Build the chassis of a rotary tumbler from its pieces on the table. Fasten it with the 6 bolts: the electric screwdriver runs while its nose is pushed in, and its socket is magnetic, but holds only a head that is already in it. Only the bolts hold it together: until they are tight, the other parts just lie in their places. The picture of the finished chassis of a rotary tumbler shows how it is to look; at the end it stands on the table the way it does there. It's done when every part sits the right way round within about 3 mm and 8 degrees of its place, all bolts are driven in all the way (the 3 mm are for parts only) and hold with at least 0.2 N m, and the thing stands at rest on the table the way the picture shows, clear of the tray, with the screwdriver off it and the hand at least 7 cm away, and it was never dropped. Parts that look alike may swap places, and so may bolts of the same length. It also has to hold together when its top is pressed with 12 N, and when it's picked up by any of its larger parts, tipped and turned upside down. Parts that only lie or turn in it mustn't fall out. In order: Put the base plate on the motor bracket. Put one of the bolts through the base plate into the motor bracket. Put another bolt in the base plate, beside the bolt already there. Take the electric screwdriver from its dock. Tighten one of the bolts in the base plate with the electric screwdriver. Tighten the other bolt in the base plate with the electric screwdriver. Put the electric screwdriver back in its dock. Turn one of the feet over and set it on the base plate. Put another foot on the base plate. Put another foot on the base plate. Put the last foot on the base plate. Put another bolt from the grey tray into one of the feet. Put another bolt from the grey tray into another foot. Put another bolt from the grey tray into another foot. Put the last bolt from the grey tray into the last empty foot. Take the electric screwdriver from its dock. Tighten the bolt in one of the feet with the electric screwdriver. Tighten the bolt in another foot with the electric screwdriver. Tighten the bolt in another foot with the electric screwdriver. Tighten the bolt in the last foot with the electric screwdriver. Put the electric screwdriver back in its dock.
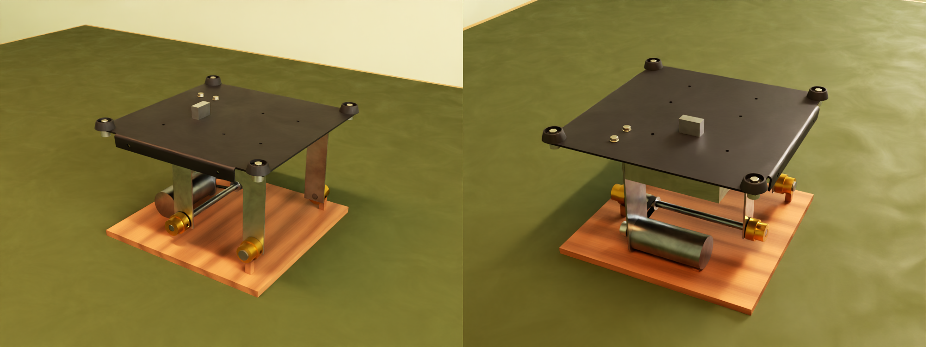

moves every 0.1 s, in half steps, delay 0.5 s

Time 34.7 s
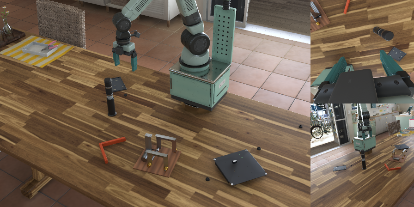C536 R455742658500600500416500555094e518637681

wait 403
R502506486500492500500
R506514466500482500494
R513522445500472500500
R516528427500464500495
R521534417500458500500
R532538409500454500495
R539540405500452500500
R545542407500450500496
R552544411498450499500
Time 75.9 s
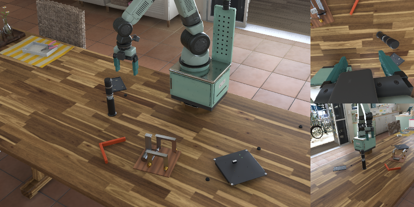C536 R456745649500600500409500541084e516638679

R559544418498452499495
R565540424500454500500
R572538428500452500496
R578538436498452499500
R582540444498452499495
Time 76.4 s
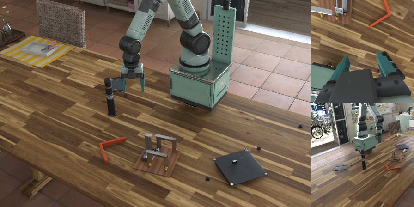C536 R466756624500600500400500497075e509642668

R587542449500452500500
R592542453500452500496
R595542456498452499500
R594542460498452499496
R594540460500452500500
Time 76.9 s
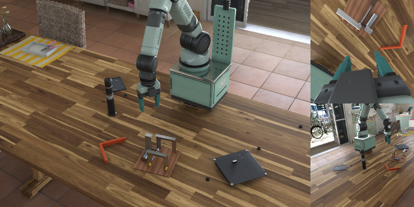C536 R485767605500600500411500454061e507648656

R597538456500452500496
R593538455500454500500
R591538455498456499496
R594538453498456499500
R592534451500458500497
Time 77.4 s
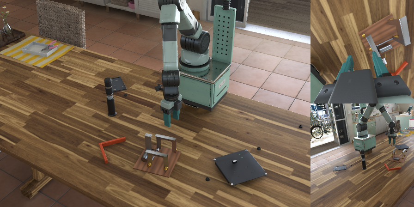C536 R510779592500600500441500419053e511653642

R594532451500460500500
R593530455498462499496
R596530458498462499500
R595530464500464500500
R592528472500466500500
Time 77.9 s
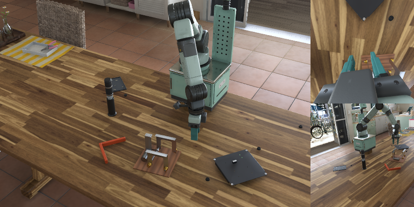C536 R536789579500600500480500402042e520663626

R586524478498468499496
R572522482498474499500
R559524485500480500500
R541524489500488500500
R521524494
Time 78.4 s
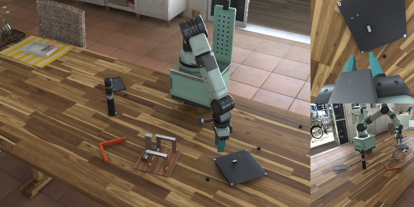C536 R562798568500600500516500401038e532676614

R507518496498498499500
hold
hold
hold
hold
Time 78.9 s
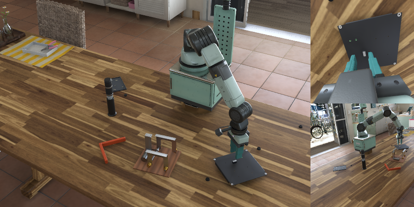C536 R578804564500600500534500406034e542685608

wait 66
R498502499500500500490
R493512496502502501500
R487524494501502502487
R489532495
R497530497
R498524499
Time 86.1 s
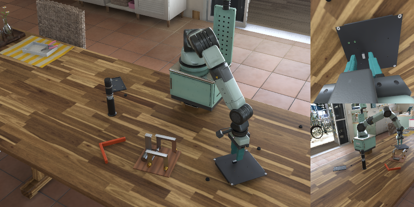C536 R578806564500600499534499406034e543687607

R498514499
hold
R500502500500500500503
hold
R500500500500500500496
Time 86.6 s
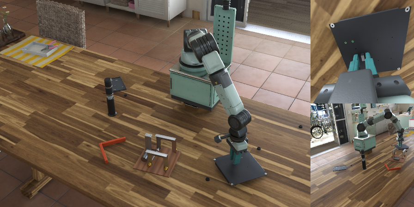C536 R576812563499600500534501406019e543692605

hold
hold
hold
hold
hold
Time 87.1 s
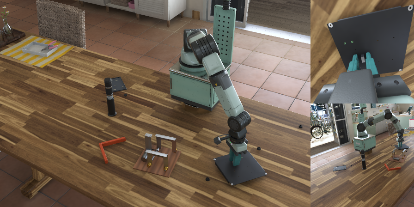C536 R576814563499600500534500406022e544693605

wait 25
R500500500500500500482
hold
hold
hold
hold
hold
hold
hold
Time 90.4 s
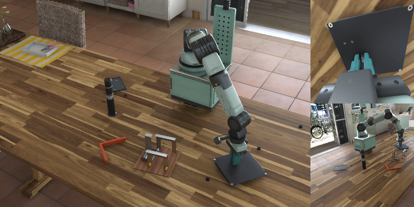C536 R576814563499600500534500406007e544693605

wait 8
R500492500
R500474500
R494448498500498500500
R482422497498496499500
R465416498500492500500
R450420499500488500500
R437424502500484500500
R432426504500484500500
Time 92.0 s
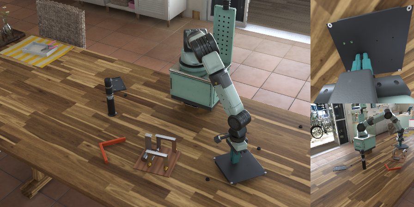C536 R576811563499600500534501406008e543692605

R429430507500482500500
R422436510500480500500
R417446510501480498500
R414456509501478498500
R412466509498476499500
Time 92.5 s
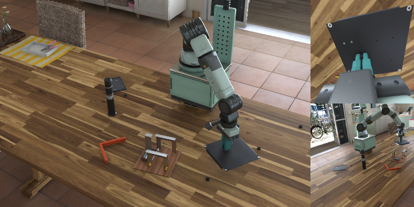C536 R563790563499600500544500410008e533678612

R405474511498476499500
R405486515500476500500
R407492518500474500500
R409496516500474500500
R406498513500474500500
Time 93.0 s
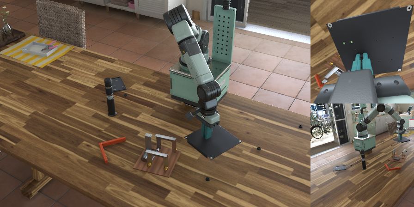C536 R541776566500600500561500421008e517668623

R404502514500476500500
R401508516500476500500
R405512517500476500500
R409514516500478500500
R422516516501480498500
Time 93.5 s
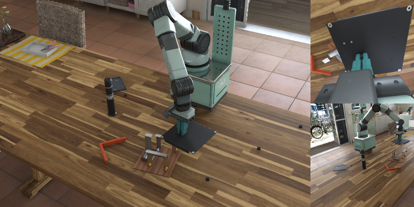C536 R516774570500600499578500438008e501666633

R438514512501484498500
R457514510500490500500
R475516505499494502500
R491514503
hold
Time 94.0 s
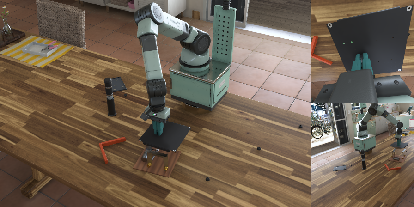C536 R490778575500600499590499457008e486671641

hold
hold
hold
hold
hold
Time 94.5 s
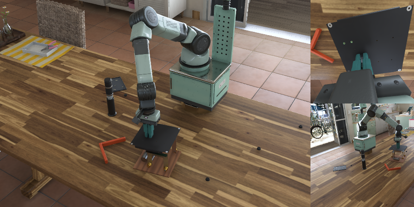C536 R482783577500600499593500464008e480676643

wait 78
R500498500
R502506501
R504514501
R504522501
R502524501
R500524500502498501500
R501520498
R501512498
R500504500
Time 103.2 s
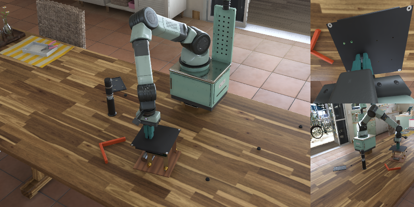C536 R483785577500600499593500464008e480677642

hold
hold
hold
hold
hold
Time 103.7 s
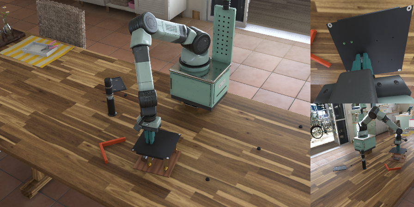C536 R483792577500600500594500465008e480681639

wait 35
R502500501
hold
hold
hold
hold
hold
hold
hold
hold
hold
hold
hold
hold
hold
hold
hold
hold
hold
R502504499500500500514
hold
hold
hold
hold
hold
hold
hold
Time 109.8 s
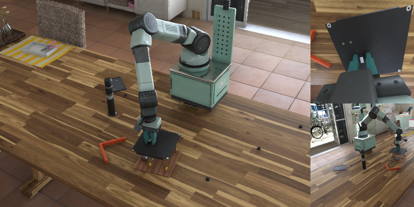C536 R483793577500600500593500464022e480681639

R498498499
R498484499
R498468499
R500464500
R502470501
R502484501
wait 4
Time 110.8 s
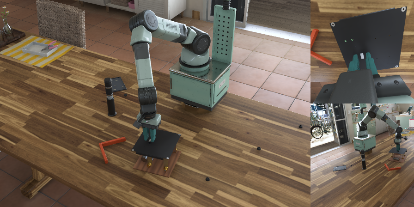C536 R483787576500600500593500464022e480678641

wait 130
R496494501500504500520
R488482505500514500500
R476480511500524500500
R466490517500536500500
R458498523500546500500
R453502525500550500500
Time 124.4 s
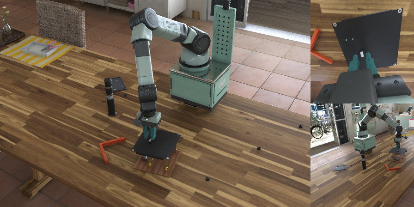C536 R483785577500600500593500464022e481677641

R448502528500556500500
R449500528500556500500
R449498530500556500500
R451500531499556502500
R452502533499556502500
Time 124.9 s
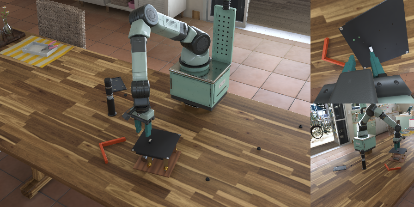C536 R475782581500600500578500437042e480674645

R453502538500558500500
R455500538500556500500
R455502538500556500500
R455502537500554500500
R454502540500556500500
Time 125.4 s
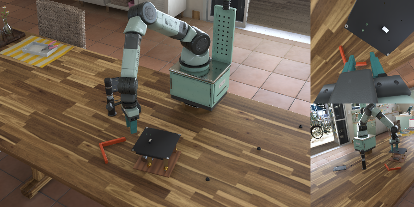C536 R461782589499600500535500406042e479672649

R456502541500556500500
R456502543502558501500
R458500542502556501500
R462500543499556502500
R464502543499556502500
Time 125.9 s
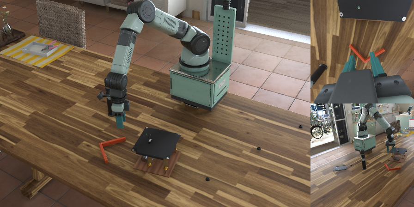C536 R448783599500600500483499401042e478670653

R461500547500556500500
R461498545500554500500
R462498549500556500500
R466500548500556500500
R466502548502556501500
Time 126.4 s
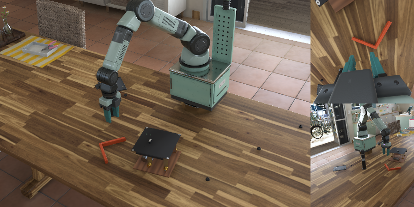C536 R437783611499600500435499424042e477669657

R468502549502556501500
R470502549500556500500
R467500553500556500500
R470500551500554500500
R470500556500556500500
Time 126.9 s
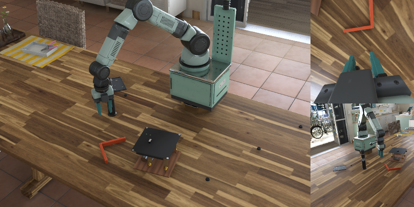C536 R427783624499600500405499468042e475669661

R475500555500556500500
R477500554500556500500
R477500556502558499500
R479500556502556499500
R481502557500554500500
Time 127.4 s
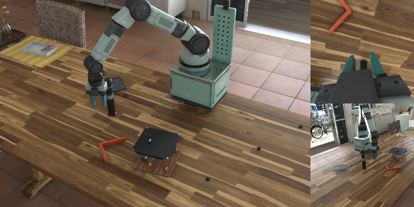C536 R419783638500600501402500520042e473670664

R482502559500556500500
R482500559500556500500
R484498560500556500500
R484498560500556500500
R487500557500554500500
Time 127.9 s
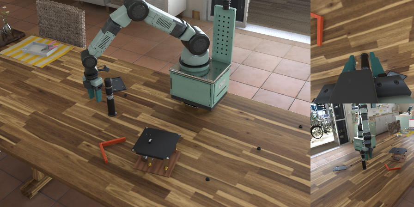C536 R413783653501600501426500567042e471670667

R488500559500556500500
R490502560500556500500
R490504560500556500500
R492506560500556500500
R496510561500556500500
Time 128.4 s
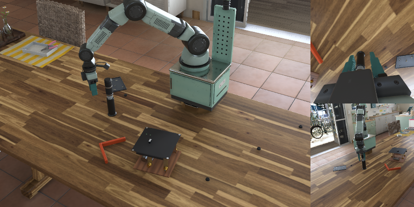C536 R408783669502600500470500595042e469671672

R498514562501556498500
R500516561501556498500
R498516560500556500500
R500520563500556500500
R500520563500556500500
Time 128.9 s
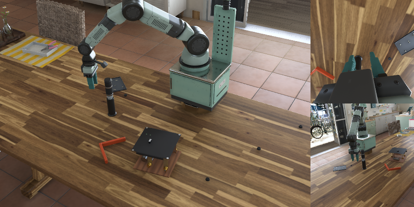C536 R406784686502600499523501597042e467673676

R500522561500556500500
R502524561500556500500
R505522560500556500500
R508522563500556500500
R509522561502554501500
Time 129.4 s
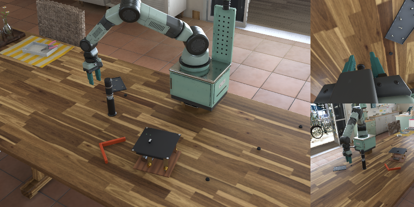C536 R406789702502600498569500572042e464677681

R508520549502544501500
R504510526500524500500
hold
hold
hold
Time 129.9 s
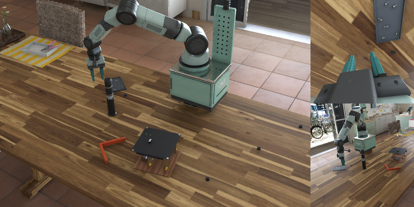C536 R407795719501600497596500527042e460683688

hold
R499502502500502500500
R504510522500520500500
R509520545500544500500
R514524557500554500500
R515524559500556500500
R517522560499556502500
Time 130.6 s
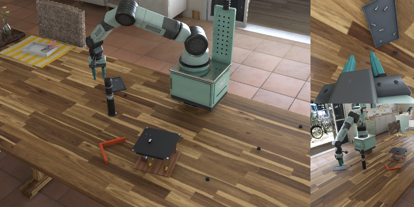C536 R408797724500600497599500511042e459685690

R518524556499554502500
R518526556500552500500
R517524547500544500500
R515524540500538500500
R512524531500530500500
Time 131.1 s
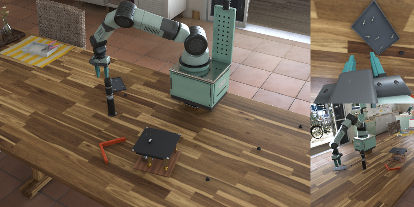C536 R411802737499600497595500469042e457690695

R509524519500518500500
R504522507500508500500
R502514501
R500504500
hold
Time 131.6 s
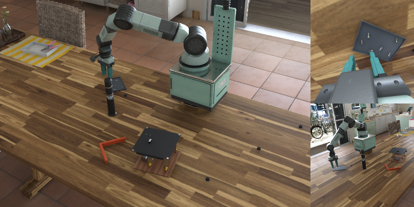C536 R416809750497600497574500433042e455696702

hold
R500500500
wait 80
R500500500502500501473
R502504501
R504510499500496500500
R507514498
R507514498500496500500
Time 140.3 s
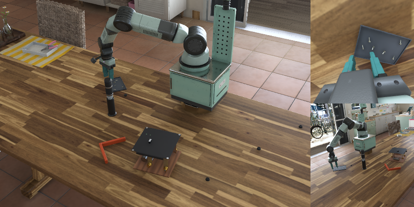C536 R417813751497600497570500428042e454699704

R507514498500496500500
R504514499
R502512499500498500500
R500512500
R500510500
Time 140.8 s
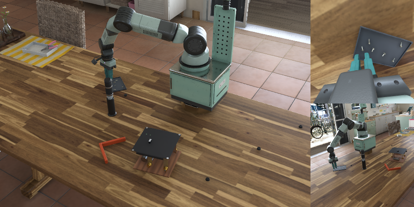C536 R418815751497600498571500430015e454700705

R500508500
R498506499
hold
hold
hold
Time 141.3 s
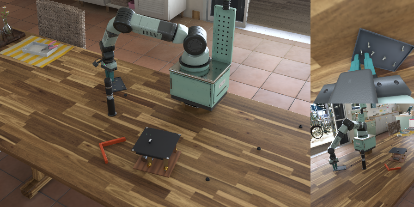C536 R419819751497600498573500431015e454702705

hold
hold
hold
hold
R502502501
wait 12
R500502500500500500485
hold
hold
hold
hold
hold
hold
